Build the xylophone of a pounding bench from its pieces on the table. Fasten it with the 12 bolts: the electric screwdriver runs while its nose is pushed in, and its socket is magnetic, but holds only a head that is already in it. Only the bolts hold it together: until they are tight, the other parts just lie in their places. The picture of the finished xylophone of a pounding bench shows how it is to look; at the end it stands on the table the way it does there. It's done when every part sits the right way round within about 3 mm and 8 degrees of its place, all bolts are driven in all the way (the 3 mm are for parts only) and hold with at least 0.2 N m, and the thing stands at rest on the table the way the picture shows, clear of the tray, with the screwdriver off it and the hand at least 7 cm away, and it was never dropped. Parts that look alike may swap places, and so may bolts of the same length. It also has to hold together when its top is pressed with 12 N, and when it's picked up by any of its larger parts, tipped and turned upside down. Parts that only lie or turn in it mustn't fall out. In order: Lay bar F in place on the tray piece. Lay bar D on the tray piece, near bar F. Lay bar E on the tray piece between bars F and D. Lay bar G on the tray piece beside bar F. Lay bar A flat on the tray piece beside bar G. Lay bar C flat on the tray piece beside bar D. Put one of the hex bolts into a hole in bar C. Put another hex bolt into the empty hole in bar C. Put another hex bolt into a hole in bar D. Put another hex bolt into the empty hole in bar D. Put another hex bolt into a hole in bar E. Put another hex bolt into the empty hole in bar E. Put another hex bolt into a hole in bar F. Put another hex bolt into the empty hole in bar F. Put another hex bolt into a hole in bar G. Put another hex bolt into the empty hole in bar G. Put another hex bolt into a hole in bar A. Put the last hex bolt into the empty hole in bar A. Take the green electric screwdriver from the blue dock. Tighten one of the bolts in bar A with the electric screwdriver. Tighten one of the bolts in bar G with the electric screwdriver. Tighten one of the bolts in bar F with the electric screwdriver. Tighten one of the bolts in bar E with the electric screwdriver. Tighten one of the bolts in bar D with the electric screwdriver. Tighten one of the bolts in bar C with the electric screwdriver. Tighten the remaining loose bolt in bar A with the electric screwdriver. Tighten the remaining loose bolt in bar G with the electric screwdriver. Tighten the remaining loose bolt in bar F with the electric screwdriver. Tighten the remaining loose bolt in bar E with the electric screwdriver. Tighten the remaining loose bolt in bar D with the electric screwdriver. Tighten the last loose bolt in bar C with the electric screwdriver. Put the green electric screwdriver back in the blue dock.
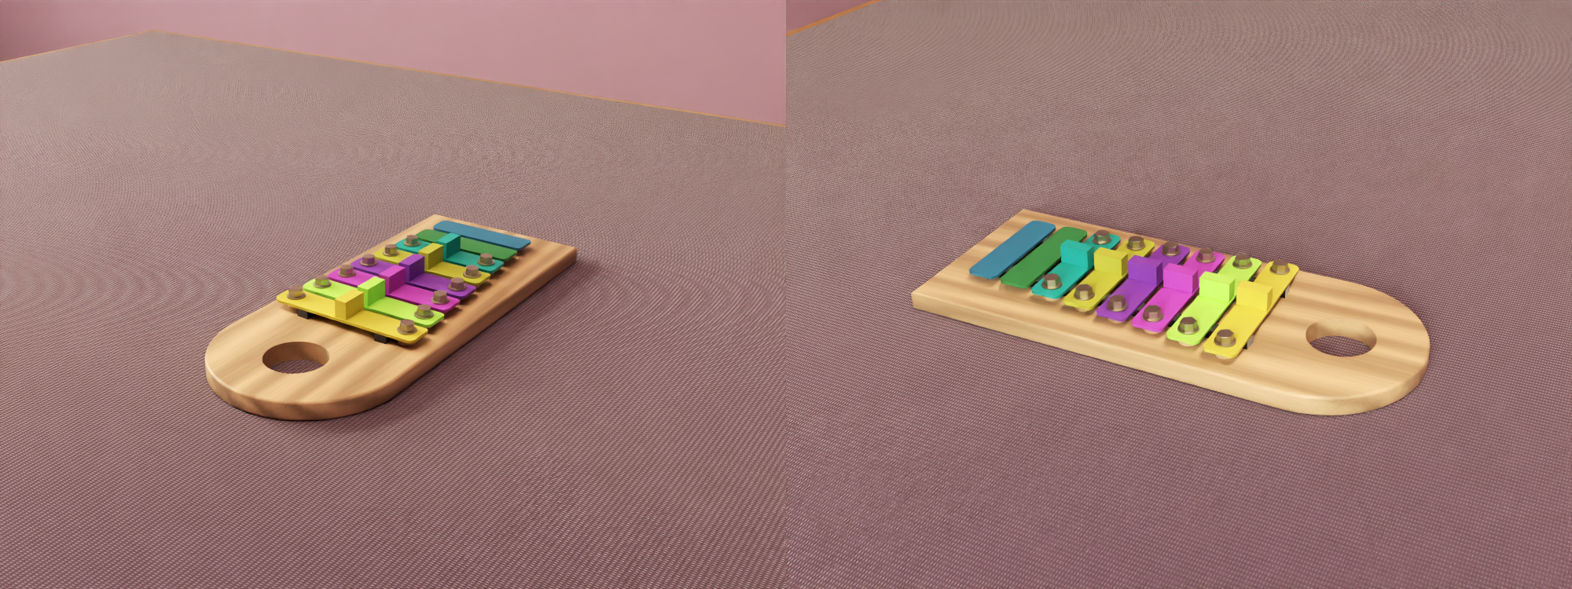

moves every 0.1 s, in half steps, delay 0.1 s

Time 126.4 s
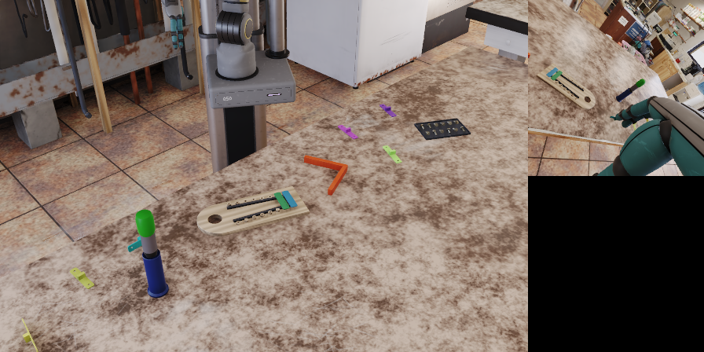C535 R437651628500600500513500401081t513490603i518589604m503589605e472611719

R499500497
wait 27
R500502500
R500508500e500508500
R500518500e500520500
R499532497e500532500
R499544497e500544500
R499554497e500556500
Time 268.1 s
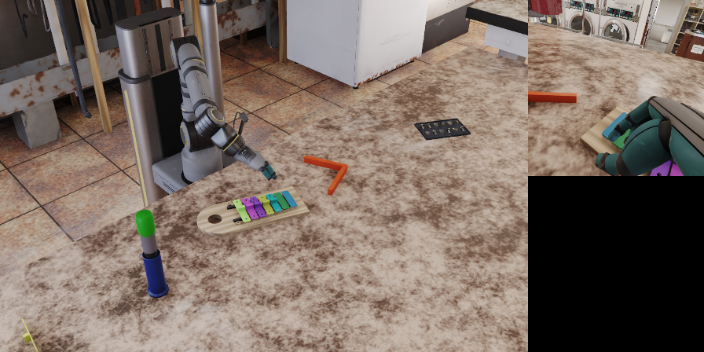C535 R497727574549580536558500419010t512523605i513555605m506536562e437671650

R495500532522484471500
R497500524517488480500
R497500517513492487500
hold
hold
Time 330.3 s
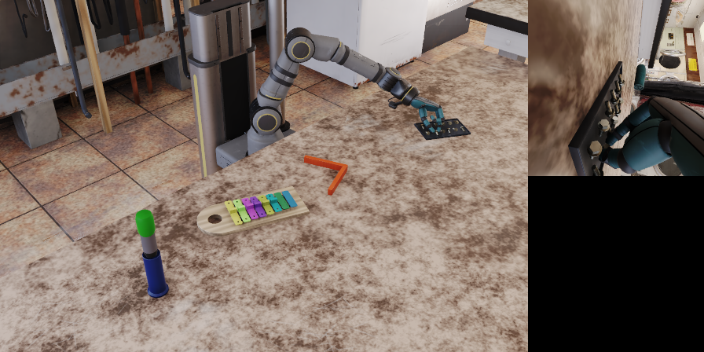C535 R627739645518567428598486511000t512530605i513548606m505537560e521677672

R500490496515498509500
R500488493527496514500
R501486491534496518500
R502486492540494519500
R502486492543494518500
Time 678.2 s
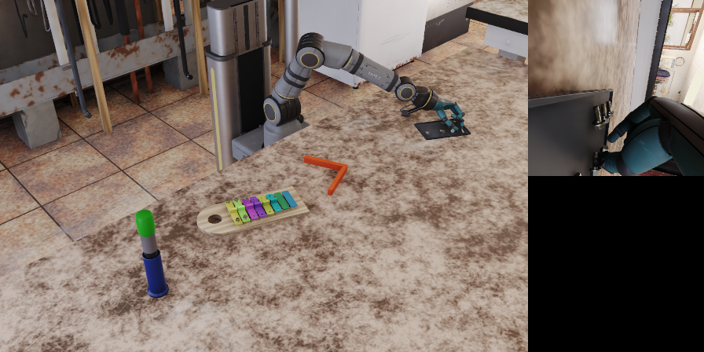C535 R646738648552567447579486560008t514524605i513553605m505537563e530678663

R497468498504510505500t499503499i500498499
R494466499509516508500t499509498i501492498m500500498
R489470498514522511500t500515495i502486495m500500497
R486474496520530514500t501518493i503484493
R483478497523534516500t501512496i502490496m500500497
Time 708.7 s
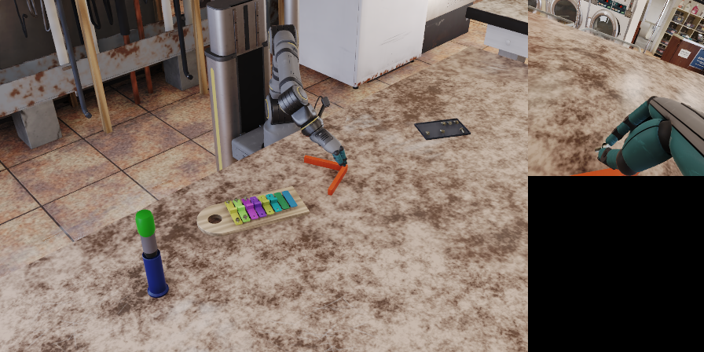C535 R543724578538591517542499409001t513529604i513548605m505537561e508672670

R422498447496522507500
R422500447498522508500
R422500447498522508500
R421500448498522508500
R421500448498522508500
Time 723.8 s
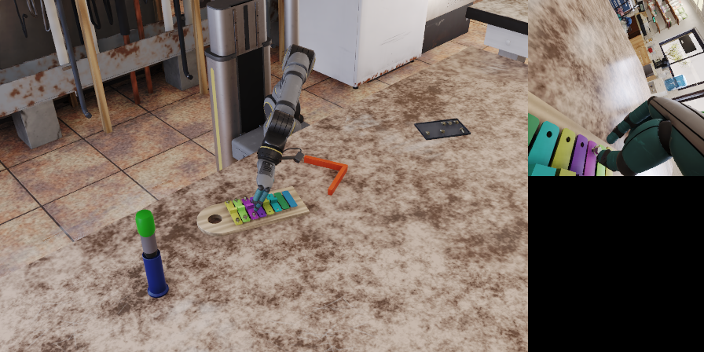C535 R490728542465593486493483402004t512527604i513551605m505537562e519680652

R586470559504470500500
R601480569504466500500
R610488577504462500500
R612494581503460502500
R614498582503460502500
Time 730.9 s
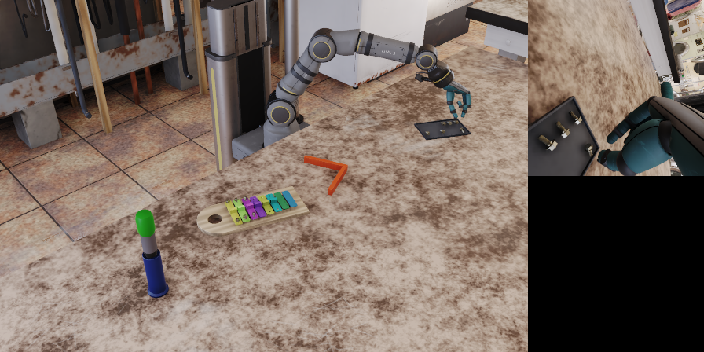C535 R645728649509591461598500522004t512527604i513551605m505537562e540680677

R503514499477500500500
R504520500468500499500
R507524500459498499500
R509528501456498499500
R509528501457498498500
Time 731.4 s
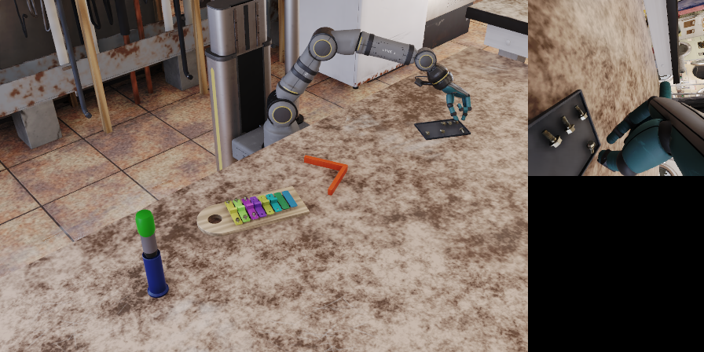C535 R646731649509584446598504522004t512527604i513551605m505537562e540680681

R508528502462498498500
R504528500469498498500
R503526499479498499500
R501522498
R501516498
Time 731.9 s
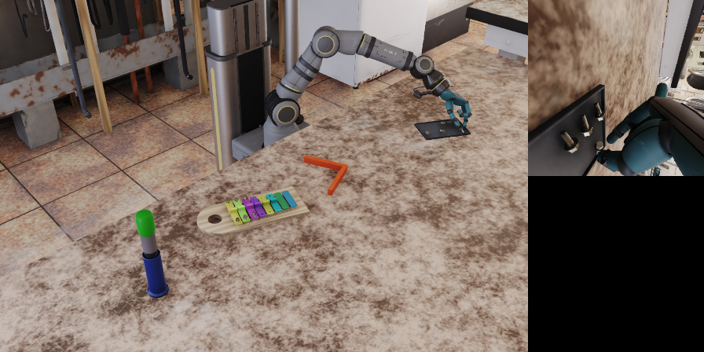C535 R648737648510567427597509522004t512527604i513551605m505537562e543682689

R498508499
hold
hold
hold
Ri499501500
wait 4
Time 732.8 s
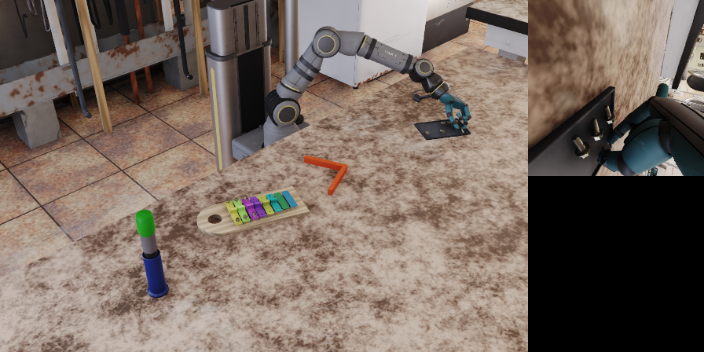C535 R648739648510567426597509522004t512527604i513552605m505537562e543683689

hold
R499500497
R499502497
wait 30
Ri500500501
hold
R498502499501500498500
R498500499503500490500
R498498499505500484500i500501500
R498498499505500484500
R498498496
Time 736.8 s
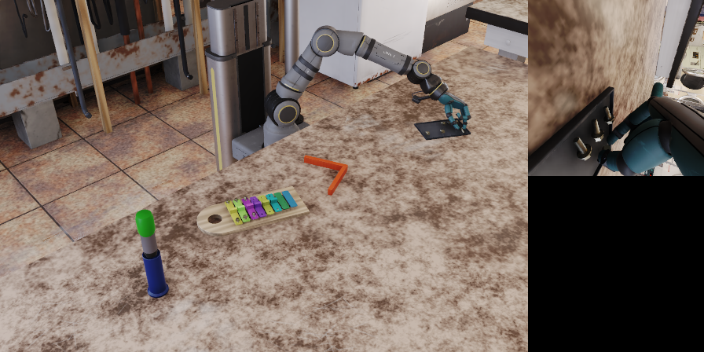C535 R648739648515567427598502522004t512527604i513551606m505537562e542682691

R501498491i500501499
R501500487
hold
R497500493500496500500
R493498496500488500500
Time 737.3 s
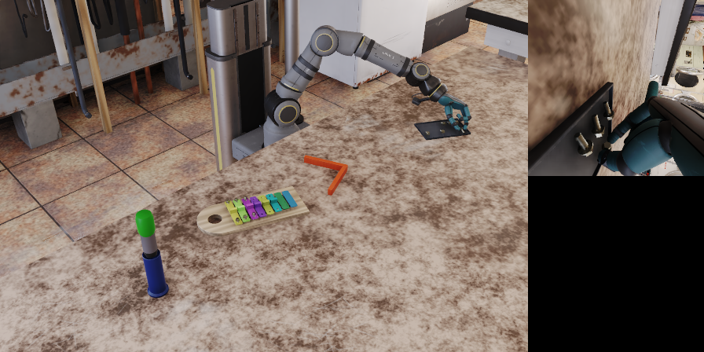C535 R648739647516567428598500522004t512527604i513551605m505537562e542682690

R491496495500480500500
hold
R495496497500490500500
R500500500
hold
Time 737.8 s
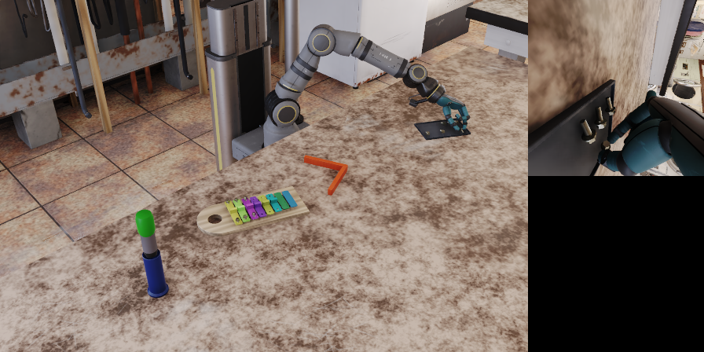C535 R647738647523567429595500531004t512527604i513552605m505537562e540680687

hold
hold
R498500499
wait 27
R501500498501500498500
R499500497505500484500
R498502496509500473500
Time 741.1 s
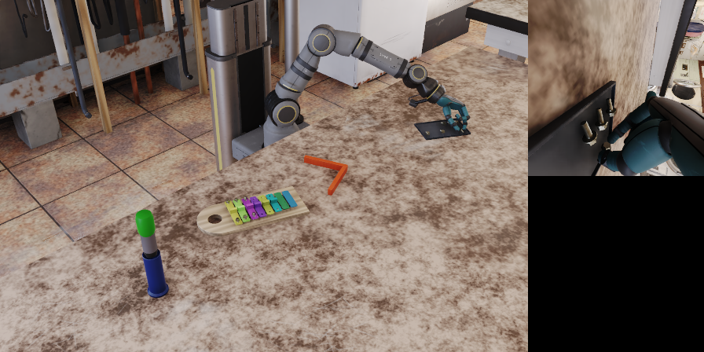C535 R647739646524567430595498531004t512527604i513552605m505537562e540680688

R497498501508500475500
hold
Rt502499501
hold
R499500497501500498500t501500500
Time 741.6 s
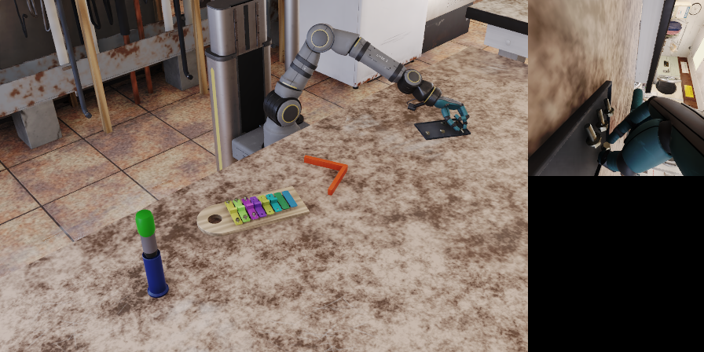C535 R647739647531566432594487530005t512527605i513552605m505537562e540681694

R499500497t501503500i500499501
Rt501506500i500497501
Ri500496500
Rt501506500i501493500
Rt501502499i501496499
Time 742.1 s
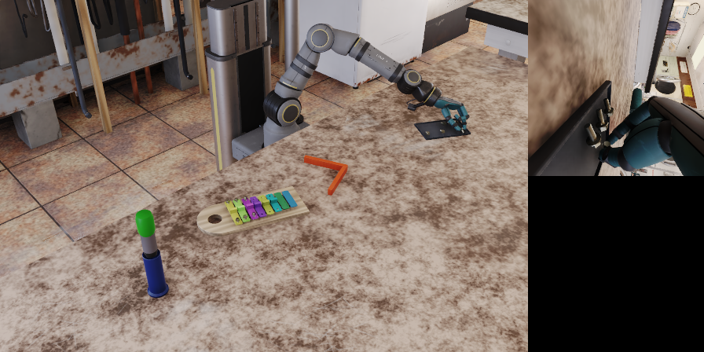C535 R647739647532566432594486530000t512531605i513550606m505537562e540681695

Ri501497499m500500499
Ri500497498m500500498
Ri500500498
hold
hold
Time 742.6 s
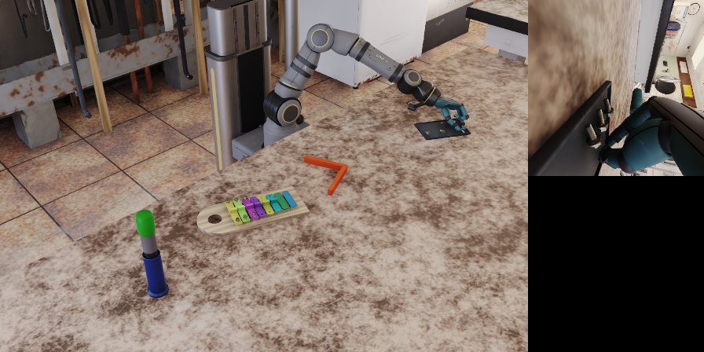C535 R647739647532566432594486530000t512529605i513547606m506537561e540681695

hold
Ri500499500
hold
hold
hold
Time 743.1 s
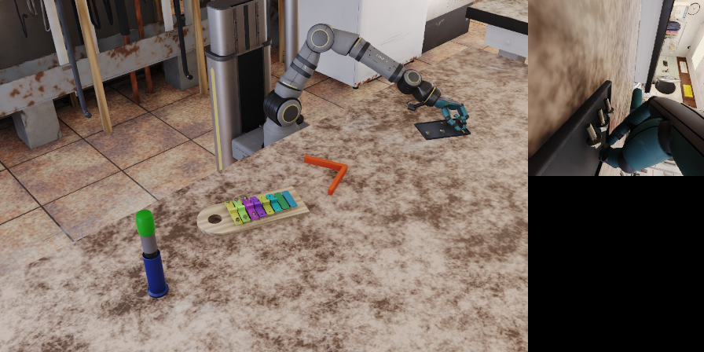C535 R647739647532566432594486530000t512530604i513549605m506537560e540681695

hold
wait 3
R498498499502498501500
R499498497504498505500
R500496496511498509500
R501492494516498512500
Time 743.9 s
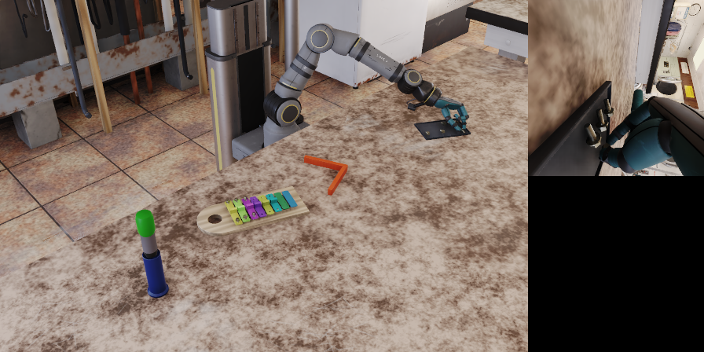C535 R647739647531568433594487531000t512530604i513549605m506537560e539681693

R501486494522496518500
R501482494529496522500
R503480495534494525500
R502480497538494525500
R502484497541494525500
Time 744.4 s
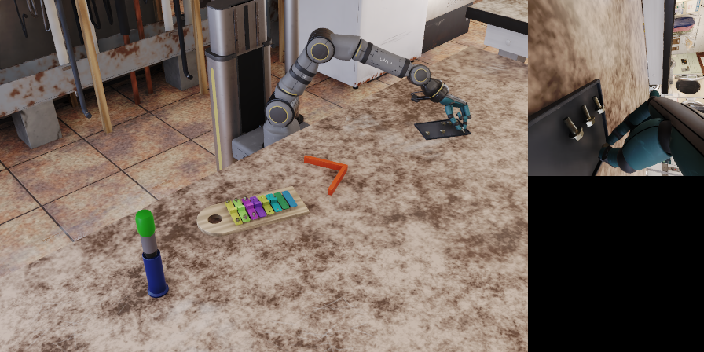C535 R647737646521582446595495531000t513531604i513549605m506537560e538679675

R502488497545496522500
R501492494547498519500
R501492494546498516500
R502494492547500514500
R502494492546500513500
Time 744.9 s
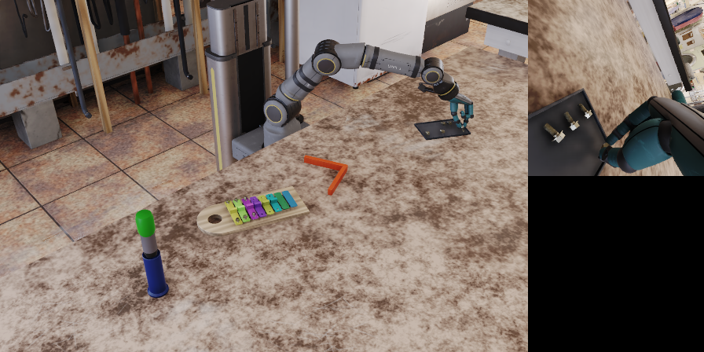C535 R648736646509596475595499532000t513531604i513549605m506537560e542685664

R501496491544500512500
R501496491539500512500
R500500493532500510500
R501504494
R501506494510500503500
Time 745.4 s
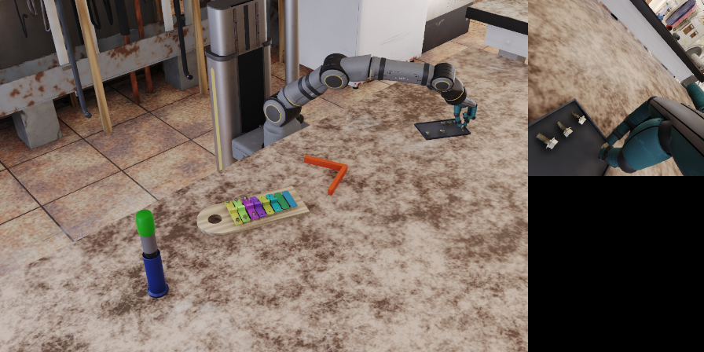C535 R648735646501600503595498532000t513531604i513549605m506537560e549694656

R500506496
hold
hold
R499502497
hold
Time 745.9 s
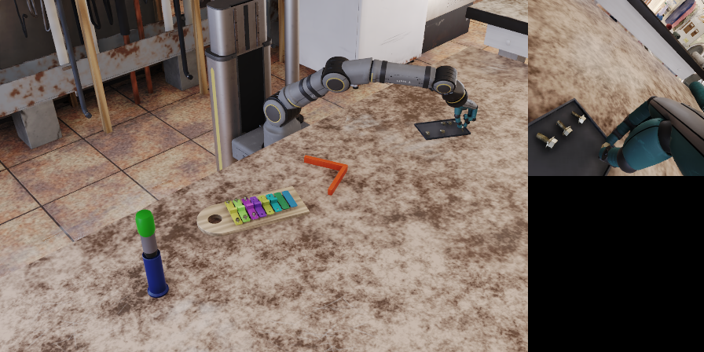C535 R648736646500600505595499532000t513531604i513549605m506537560e549695655

hold
Rt499501500
hold
hold
hold
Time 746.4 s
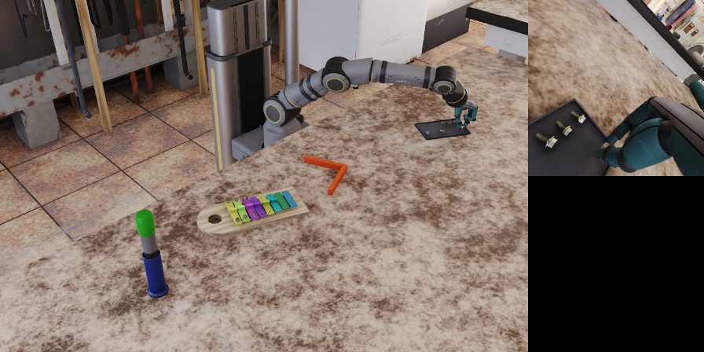C535 R648736645500600505595499532000t513530605i513549605m506537560e549695655

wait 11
R498500499
R498498499
R498492499
R496486500
R488478497501502498500t500502499
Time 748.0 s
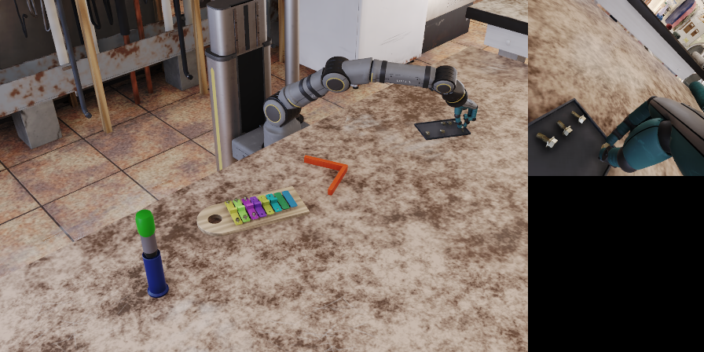C535 R648735645500600505595499532000t512530605i513549605m506537560e549695655

R475472495501504498500
R460472493500508500500
R447472492500510500500
R433476488500512500500
R419482487500514500500
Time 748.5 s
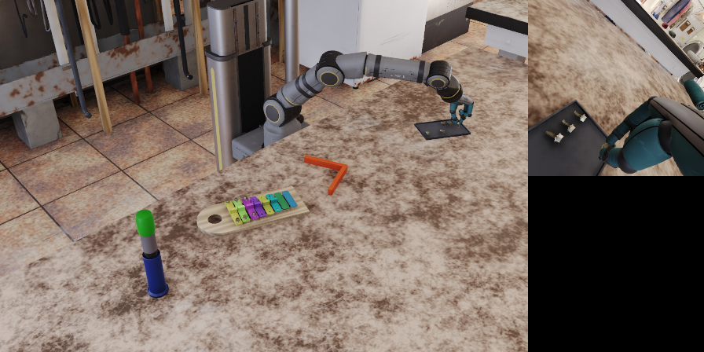C535 R641730644501600505596498527000t512531604i513549605m506537560e541687657

R411488484502516501500
R407490484502516501500
R407490484502516501500
R407490484499516502500
R407490484499518502500
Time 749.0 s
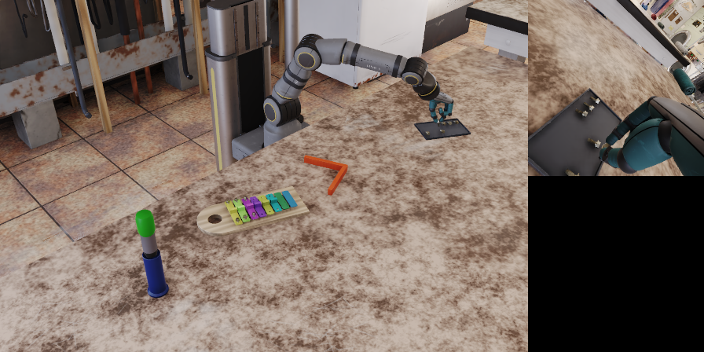C535 R624728641502600505599497517000t512531604i513549605m506537560e525676664

R407490484499518502500
R408490487502518501500
R408490487502516501500
R409488485502516501500
R409490485499516502500
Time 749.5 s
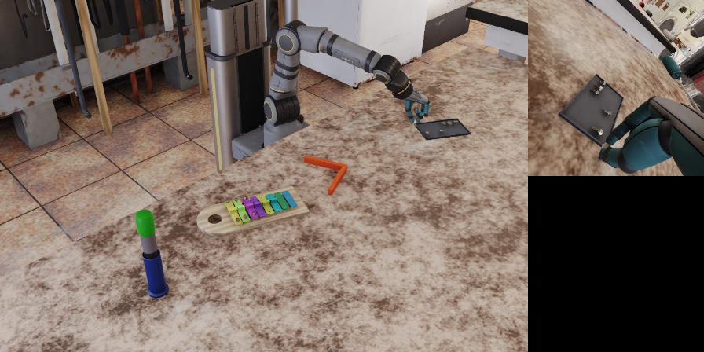C535 R605726639502600505600497504000t512531604i513549605m506537560e513672679

R409490481499518502500
R411492477499520502500
R412492471502520501500
R414494465502522501500
R418496458502524501500
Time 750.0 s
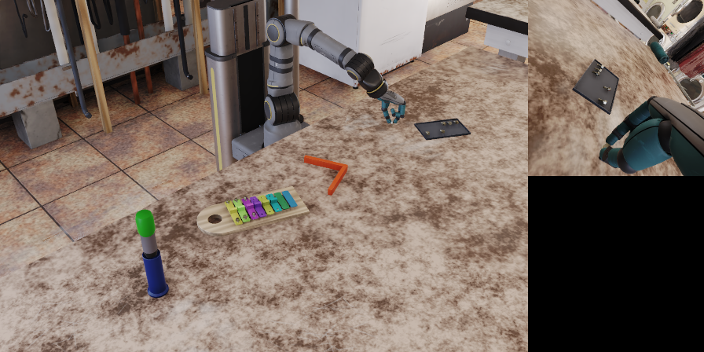C535 R588724635503600504600498492000t512531604i513549605m506537560e508672689

R420498450501526503500
R424500448501526503500
R425500446500528500500
R425500446500528500500
R425498446500528500500
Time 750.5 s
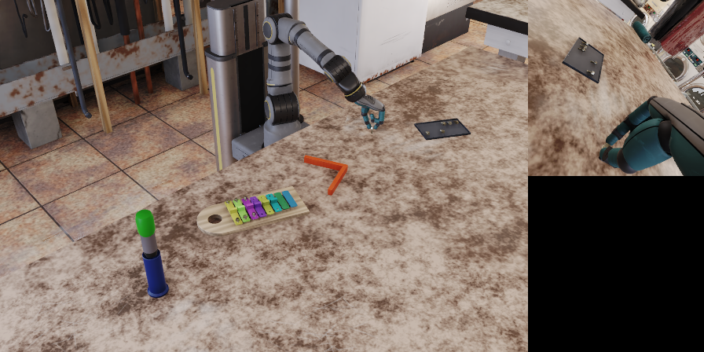C535 R572724626503600504597498475000t512531604i513549605m506537560e505672695

R425498446499528502500
R423500445499528502500
R423502445499528502500
R423502445500528500500
R425502446500528500500
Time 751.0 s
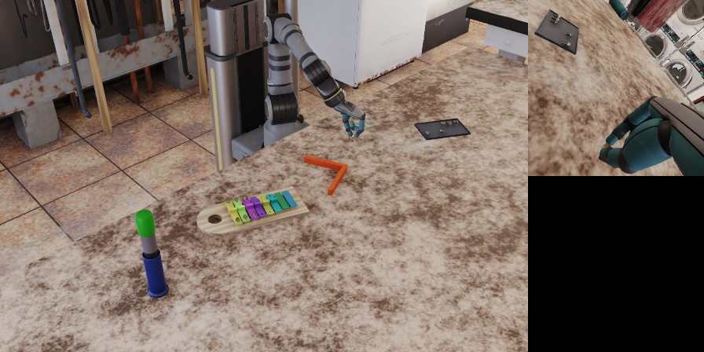C535 R555723614504600503589498455000t512531604i513549605m506537560e505673696

R423500445502528501500
R423500445502528501500
R423500445500528500500
R425500446499528502500
R425500446499528502500
